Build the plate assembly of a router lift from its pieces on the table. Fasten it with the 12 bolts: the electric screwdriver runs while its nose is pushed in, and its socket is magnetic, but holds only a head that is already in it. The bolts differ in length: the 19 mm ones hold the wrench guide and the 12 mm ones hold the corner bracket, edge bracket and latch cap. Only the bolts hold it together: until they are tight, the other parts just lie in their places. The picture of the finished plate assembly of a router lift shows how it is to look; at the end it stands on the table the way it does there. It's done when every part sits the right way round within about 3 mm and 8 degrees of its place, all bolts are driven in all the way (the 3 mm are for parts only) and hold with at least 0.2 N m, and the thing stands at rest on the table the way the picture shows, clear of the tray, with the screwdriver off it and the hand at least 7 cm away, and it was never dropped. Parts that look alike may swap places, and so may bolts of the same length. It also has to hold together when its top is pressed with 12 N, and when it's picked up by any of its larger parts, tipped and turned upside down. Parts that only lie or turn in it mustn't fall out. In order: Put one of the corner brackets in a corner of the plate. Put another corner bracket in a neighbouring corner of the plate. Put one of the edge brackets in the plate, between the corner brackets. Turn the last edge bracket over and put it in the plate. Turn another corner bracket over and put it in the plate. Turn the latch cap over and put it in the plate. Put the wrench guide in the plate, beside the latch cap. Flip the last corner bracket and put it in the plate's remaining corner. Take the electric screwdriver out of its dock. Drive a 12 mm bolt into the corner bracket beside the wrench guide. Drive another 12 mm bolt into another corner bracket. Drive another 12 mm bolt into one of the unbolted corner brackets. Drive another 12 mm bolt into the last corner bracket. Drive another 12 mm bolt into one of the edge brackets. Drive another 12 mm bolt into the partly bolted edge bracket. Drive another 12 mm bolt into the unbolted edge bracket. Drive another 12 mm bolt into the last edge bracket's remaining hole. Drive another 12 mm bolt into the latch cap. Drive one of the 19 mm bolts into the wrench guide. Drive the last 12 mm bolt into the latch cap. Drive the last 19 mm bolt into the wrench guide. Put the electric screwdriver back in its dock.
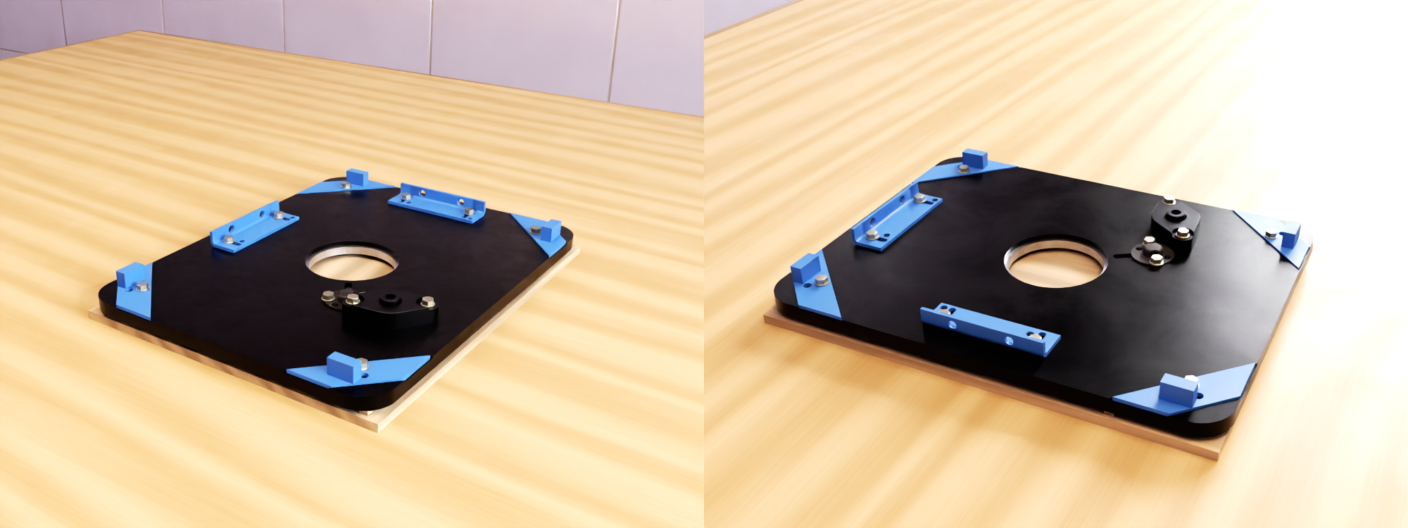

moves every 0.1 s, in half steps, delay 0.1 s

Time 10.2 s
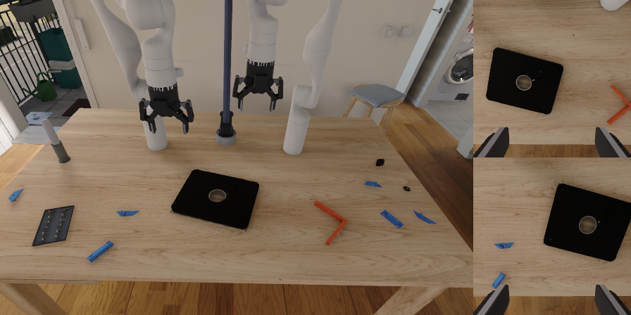C540 R456612412500600500600500501085e406524473 L519599430499600500600501500085e571520488

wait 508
L500500500500500500460
L510506497500496500460
L521512492500488500460
L539520488500478500460
L555524489500470500469
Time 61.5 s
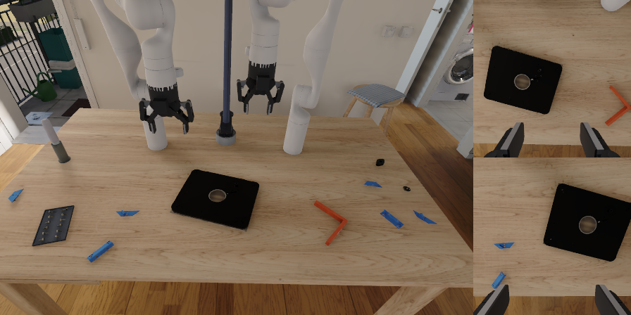C540 R456612412500600500600500501085e406524473 L521601429500600500600500504049e571520489

L569528489500466500500
L575530489500462500500
L579532486500460500500
L577530487500460500500
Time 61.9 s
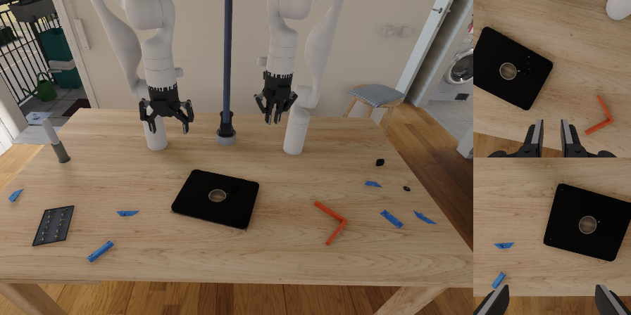C540 R456612412500600500600500501085e406524473 L534607427500600500596500528019e574519493

L573530485500462500500
L569526485500462500500
L571526485500462500500
L571528487498462500500
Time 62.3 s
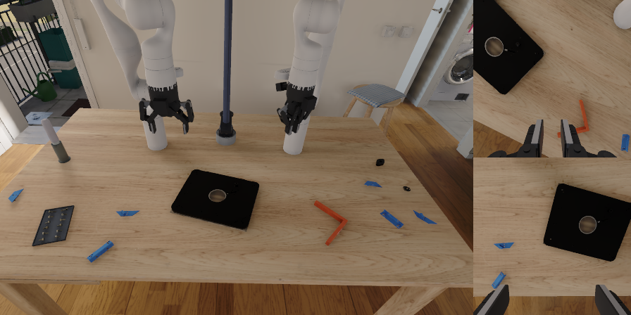C540 R456612412500600500600500501085e406524473 L550613424500600500584500554019e576519495

L569530489498460500500
L567532487500460498500
L567534487500462498500
L569534487500462500500
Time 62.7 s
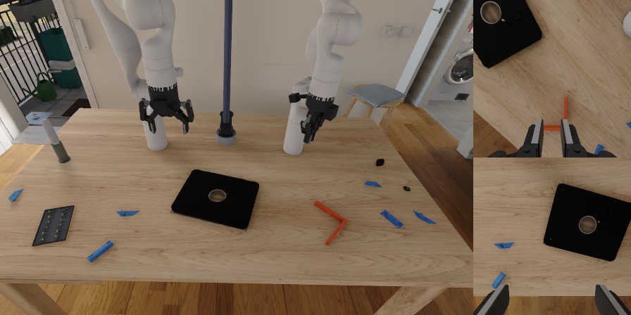C540 R456612412500600500600500501085e406524473 L564619421499600500566501576019e577519495

L569530485500462500500
L569528485500462500500
L569528487500462500500
L573530487498460498500
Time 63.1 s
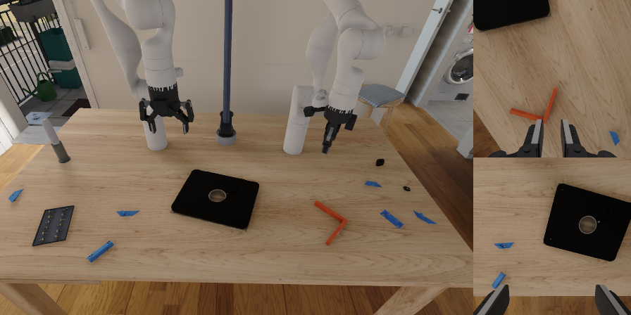C540 R456612412500600500600500501085e406524473 L578626418499600500542500591019e578520491

L573532491500460498500
L571530491500462500500
L571530491500462500500
L573530489500462500500
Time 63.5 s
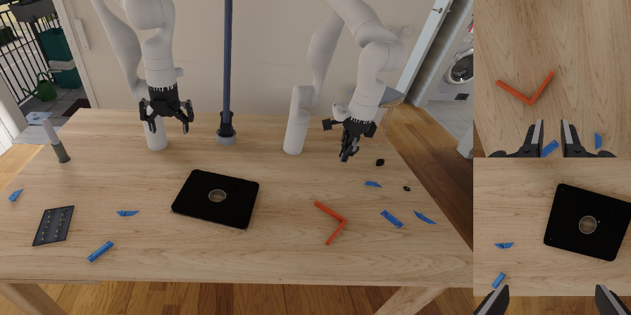C540 R456612412500600500600500501085e406524473 L593632415500600500515500599019e580521485

L573528489498462498500
L573530491498462498500
L573532491500460500500
L573534491500460500500
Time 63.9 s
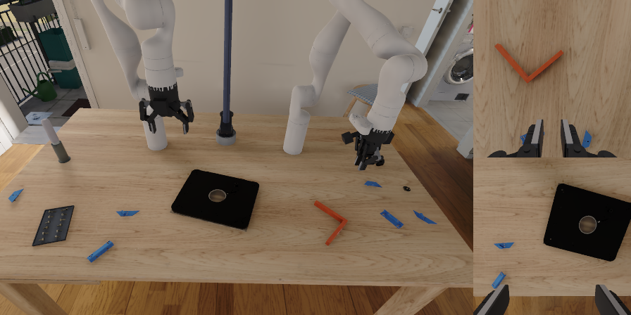C540 R456612412500600500600500501085e406524473 L609639413500600500487500599019e583523477

L571534491500462500500
L576532493500462498500
L576532493500462498500e524520454
L573532491498462500500
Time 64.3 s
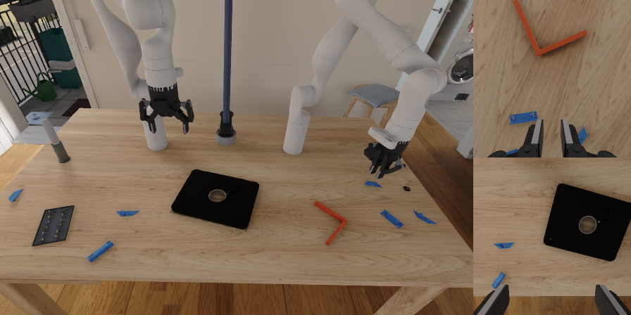C540 R456612412500600500600500501085e406524473 L625646411500600501459499591019e588526467

L572532493498460500500
L570532495500460500500
L568530493500462498500
L570530493500462498500
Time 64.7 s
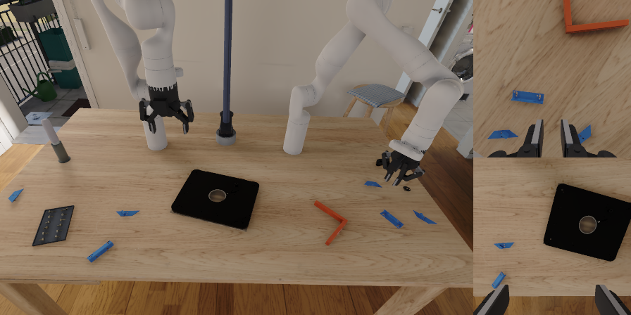C540 R456612412500600500600500501085e406524473 L640652409500600500435500576019e595532458

L569528491498462500500
L570532493500462500500
L570532493500462500500
L569532491500462498500e536540458
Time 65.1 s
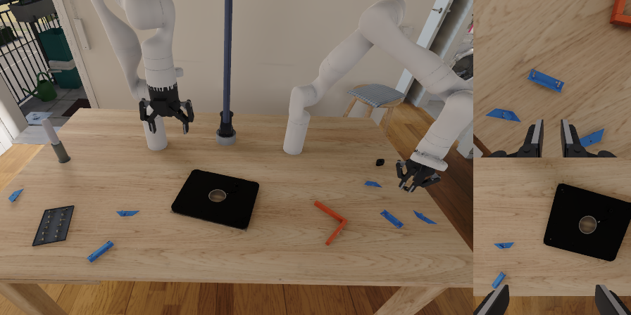C540 R456612412500600500600500501085e406524473 L656660407500600500414500552019e605540448

L574532495500460498500
L568532493498462500500
L570536495498462500500
L570542493500462498500
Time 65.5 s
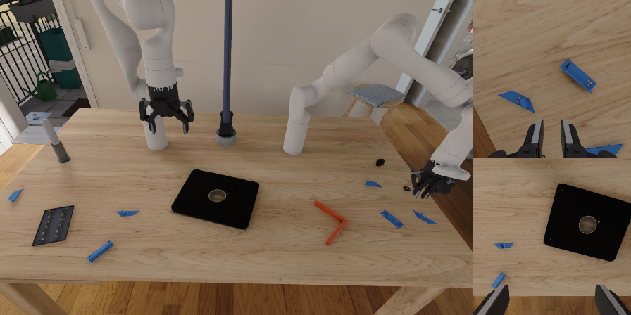C540 R456612412500600500600500501085e406524473 L670666406500600500404500529019e612547442

L556560493500468498500
L538576496500476500500
L520574500500486500500
L506560499e510530481
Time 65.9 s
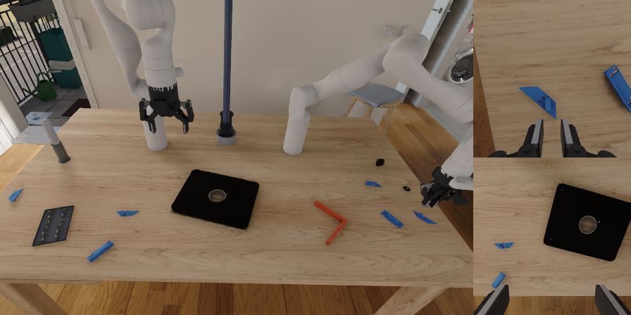C540 R456612412500600500600500501085e406524473 L682678405500600501400500506019e621559436

L500540498
L496532498
L502520496498500498500
L502516498
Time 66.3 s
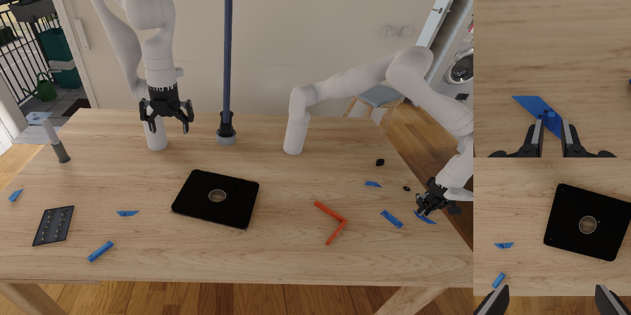C540 R456612412500600500600500501085e407524473 L682688405500600501400500503019e624564432

L502512502
L502506502
hold
L500502500
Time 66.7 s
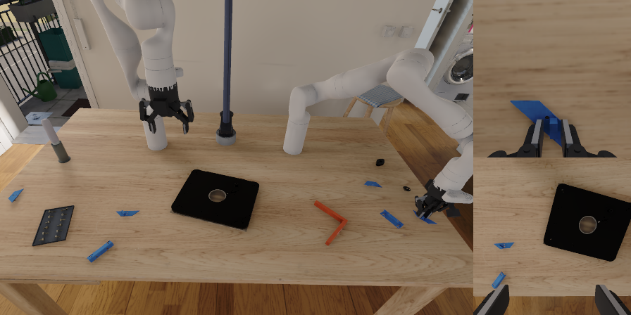C540 R456612412500600500600500501085e406524473 L683690404500600500400500503019e624565432

hold
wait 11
L500500500500500500481
hold
hold
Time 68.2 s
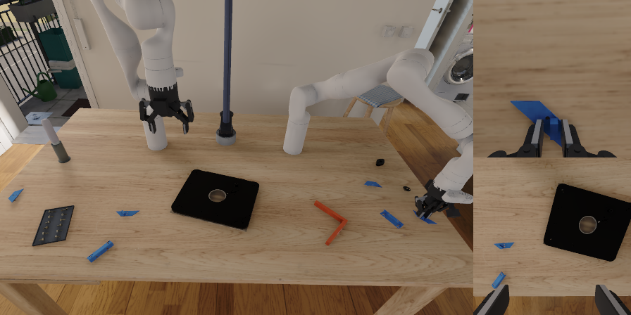C540 R456612412500600500600500501085e406524473 L683690404500600500400500503019e625565432

hold
hold
hold
hold
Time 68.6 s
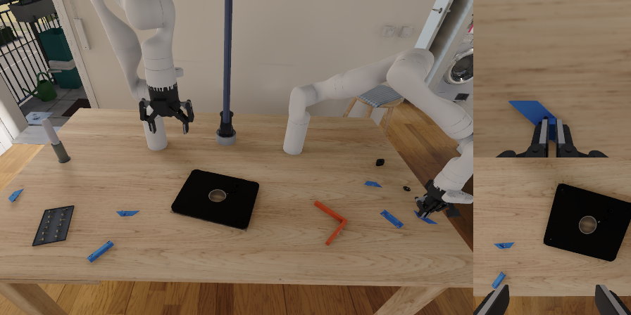C540 R456612412500600500600500501085e406524473 L683690404500600500400500503006e624565432

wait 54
R496504500500502500460 L500496500
R488514499500504500460 L500480500
R473530495500510500460 L498456500
R459548490500516500460 L492428499500498500500
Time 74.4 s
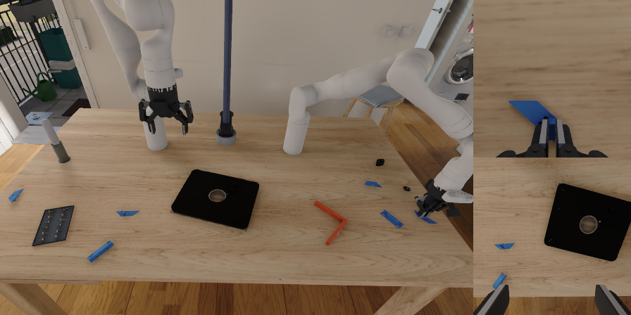C540 R455613412500600500600500499084e406524473 L683689405500600500400500503006e624565432

R445562487500522500466 L474418499500492500500
R436570484500526500500 L443426493500486500500
R432576484500526500500 L413450490502482500500e422454502
R432582486500526500500 L396476488502478500500
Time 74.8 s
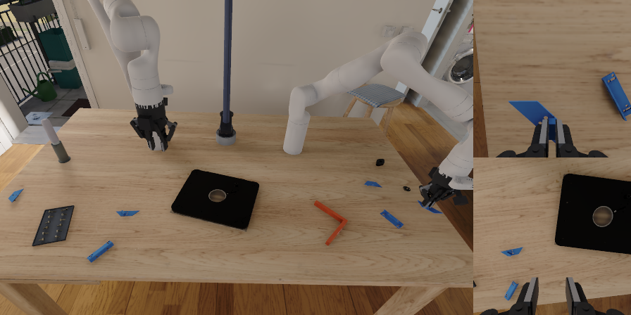C540 R444625409500600501599500484029e404524473 L677674404500600499400500498006e616555437

R432584486498528500500 L395490490502476500500
R434582482498528500500 L391496492502476500500
R436580482498526500500 L386498489500476500500
R436580480498526500500 L384496487500476500500e414476504
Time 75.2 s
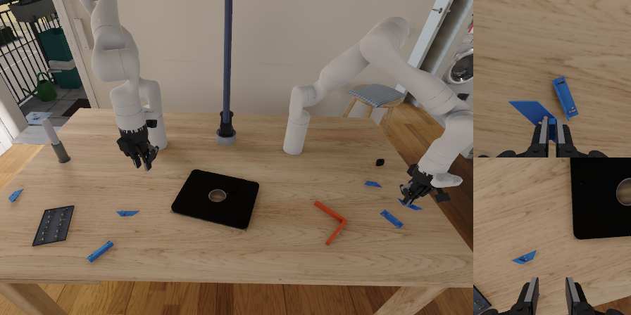C540 R430643405500600501594500465029e400526468 L655670402500600500402500481006e599547437

R436580480498526500500 L389496491502476502500
R434580482500528500500 L387496491500476500500
R436582484500526500500 L389500493500476500500
R440584486498524500500 L389502491502476500500
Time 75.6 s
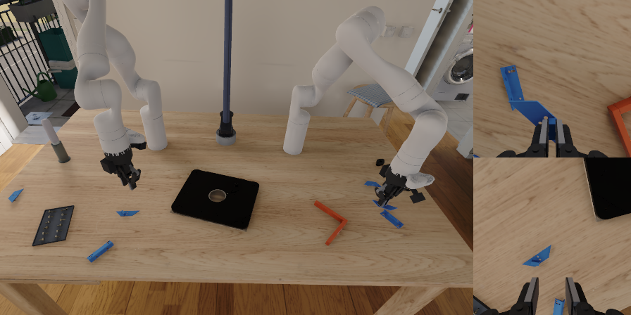C540 R415662401500600501584500445029e394532456 L628670400500600500408500462006e578541440

R453586488498518500500 L392500488502476500500e421496510
R471584493498512500500 L390500489500476500500
R486580497 L391502490500476500500
R498562500498502500500 L392500488500476500500
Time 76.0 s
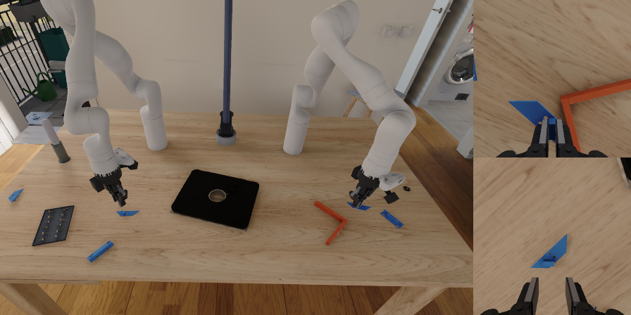C540 R406680399501600501576500436029e390540445 L606670397500600500416500446006e562540443

R502544502 L392498488500476500500
R502528500 L395498490500476500500
R500522502 L395498492502476500500e428508521
R502514502 L393498490502476500500
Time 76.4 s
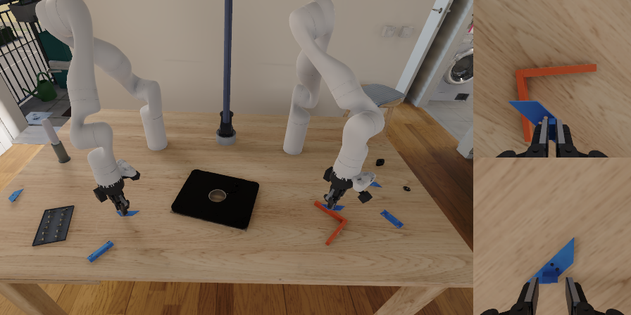C540 R405689399501600500576500435029e390543441 L586670395500600500426500433006e551540447

R500510502 L388498487500476500500
R500506500 L388500489500476500500
R498506500 L389500491500476500500e430520525
L391500490500476502500
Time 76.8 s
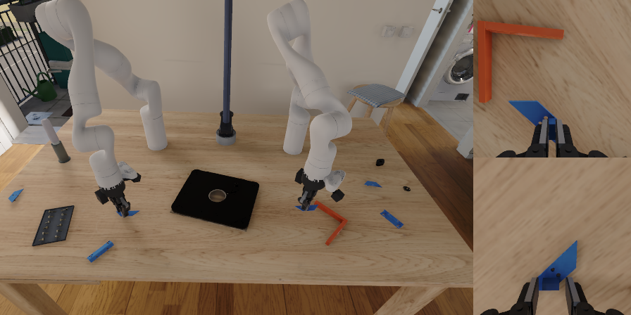C540 R406691399500600500576500435029e390544439 L560669393500600500441500420006e533543453

R500502502 L393502490500478500500
L394496486500476500500
L390494487500476500500
L390496487500476500500e440534520
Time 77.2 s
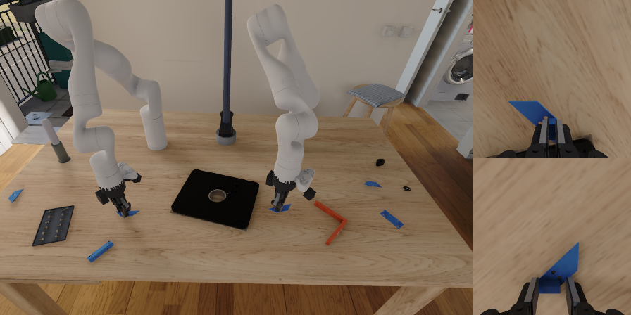C540 R406692399500600500576500435029e390544439 L540669391500600500454500411006e523547456

R500500498 L390506487500478502500
L403528489500480502500
L425548493500482500500
L458560498500488500500
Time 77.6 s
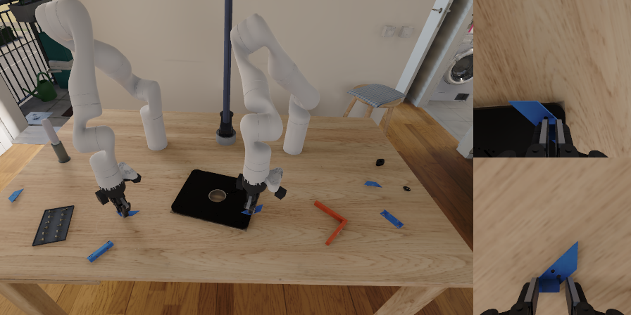C540 R405691399500600500576500435029e390544439 L518670389500600500469500405006e511555459

L484554498
L500542502
L500528502
L500518502
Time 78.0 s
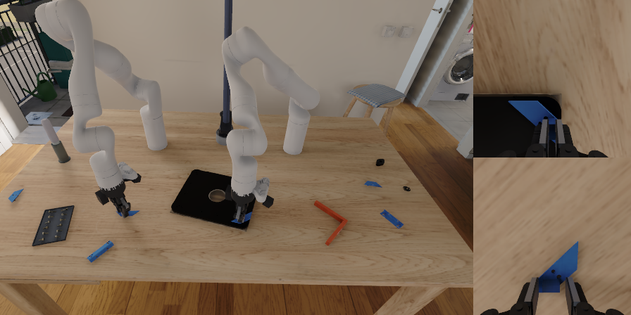C540 R405692399500600500576500435029e390544439 L512682389500600501474501403006e506562456

L500512500
L500506500
hold
hold
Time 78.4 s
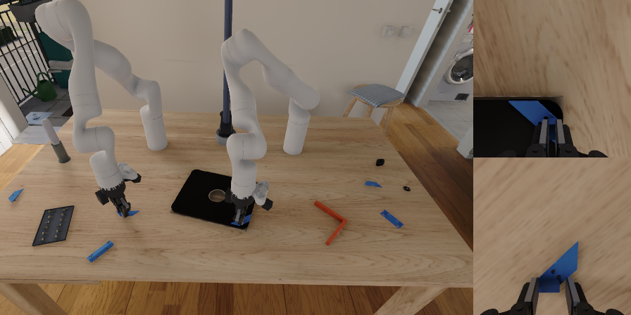C540 R406692399500600500576500435029e390544439 L512685389500600500474500403006e506563456

hold
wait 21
R500500500500500500471 L500500500498500500500
L498502502496500498500
L498504502492500497500
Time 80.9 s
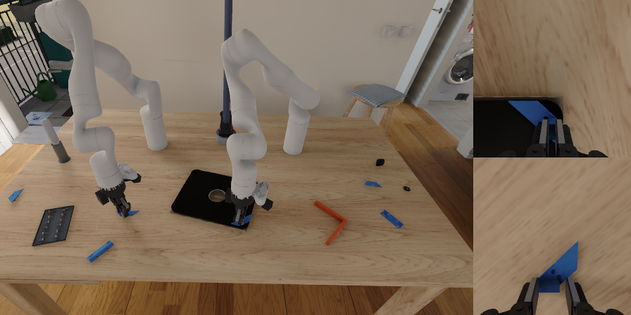C540 R405692399500600500576500435029e390544439 L512685389500600500474500403006e506563456

L498504500491500495500e478506526
L500502500493498495500
L500504502
L500504500498500498500
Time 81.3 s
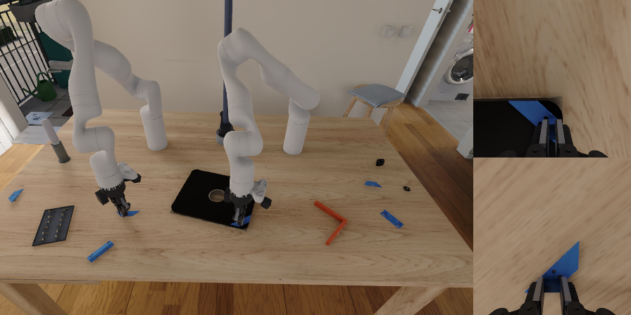C540 R405692399500600500576500435016e390544439 L512685389503600495475496403006e502564460

L498502500
hold
L498500500504500502500
L502500500506500503500
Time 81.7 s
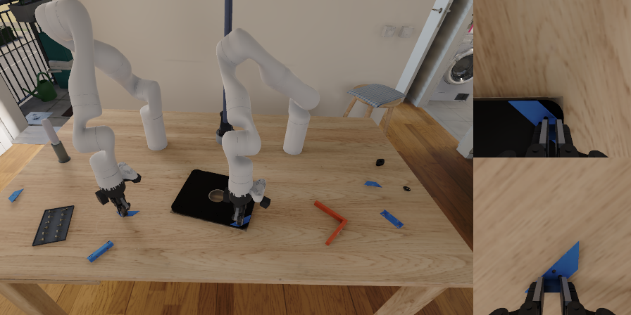C540 R405692399500600500576500435016e390544439 L511686389504600494475495403006e502564461

L502502500509500505500
L502502500507500505500
L500502498504500504500
L500502498502500502500
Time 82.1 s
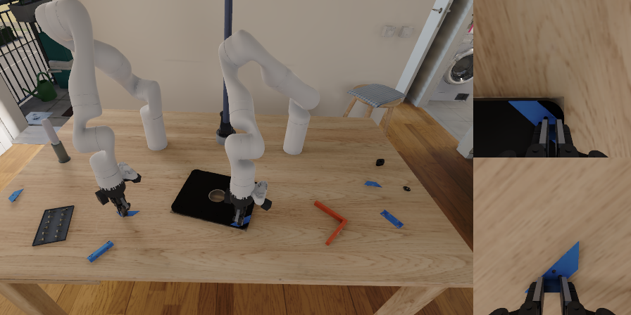C540 R406692399500600500576500435016e390544439 L512686389500600499475499403006e504564456

L500502498502500502500
L500502500
hold
hold
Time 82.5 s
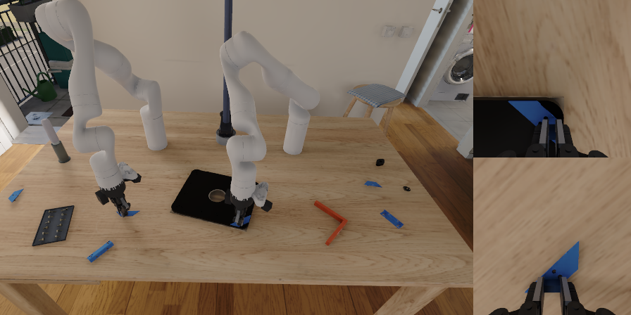C540 R406692399500600500576500435016e390544439 L512686389500600501474501403006e505565455

hold
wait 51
L500502500500500500514
L500502500500500500512
hold
